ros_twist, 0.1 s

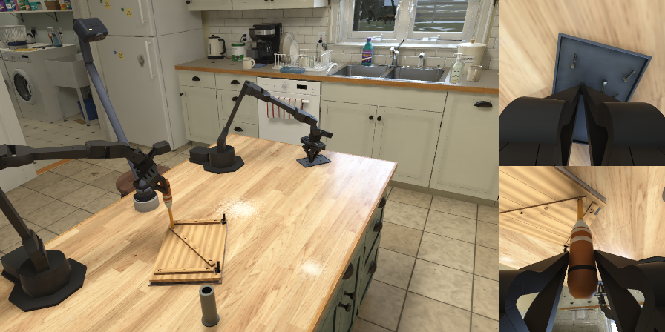R 238 -107 198, 23 46 -86, -90 44 0, 31. L 456 675 15, 0 0 -100, -88 48 0, 2. Camera 1051 -849 784, -48 76 -44, 86 51 -5

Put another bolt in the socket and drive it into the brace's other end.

right_twist: {linear: {x: 0.000, y: 0.000, z: -0.007}, angular: {x: 0.00, y: 0.00, z: 0.00}}
right_gripper: {position: 0.027}
left_twist: {linear: {x: 0.000, y: 0.000, z: 0.000}, angular: {x: 0.00, y: 0.00, z: 0.00}}
left_gripper: {position: 0.001}
